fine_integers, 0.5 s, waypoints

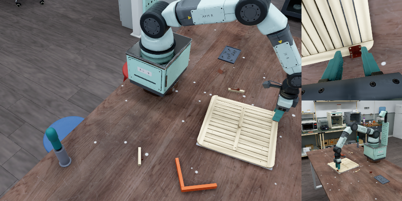R 571 57 58, 3 0 -100, -10 99 0, 42. Camera 485 -836 903, -37 57 -73, 84 54 0
57061,5673,5801,-1577,31084,10,4176

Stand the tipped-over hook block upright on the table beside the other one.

50535,-2893,8882,5517,30917,-239,5415
